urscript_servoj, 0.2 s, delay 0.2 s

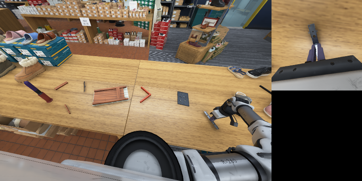R joints 84 94 -119 66 -74 66 -42, 605 -514 28, 0 -1 -100, -34 94 -1, 7. Torso joints 662. Base. Head 9 50. Camera 246 12 689, 64 10 -77, 16 -99 0
servoj([1.4580, 1.6408, -2.0744, 1.1438, -1.2830, 1.1455, -0.7372])
rq_move(239)
set_torso([0.662])
set_base([0.000, 0.000, 0.0000])
set_head([0.1565, 0.8715])

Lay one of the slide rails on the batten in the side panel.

servoj([1.5018, 1.7438, -2.0349, 1.4167, -1.3067, 1.1466, -0.8013])
rq_move(255)
set_base([0.000, 0.000, 0.0003])
